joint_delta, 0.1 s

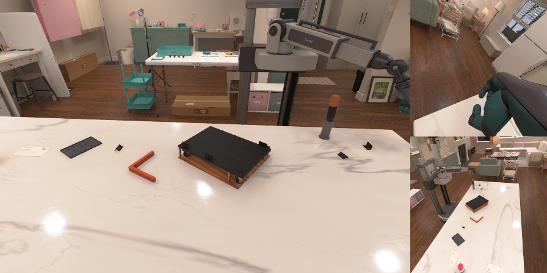R joints -44 80 135 -6 -43 11, 568 502 119, 1 1 -100, 81 59 1, 3, tips 18 32 104, 18 63 104, 6 36 86, -8 31 78, -18 32 70. Torso joints 685. Base. Camera 1552 -332 573, -85 -8 -52, -8 100 -1

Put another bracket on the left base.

R493498498411479643499t500500500i500500500m500500500r500500500l500500500
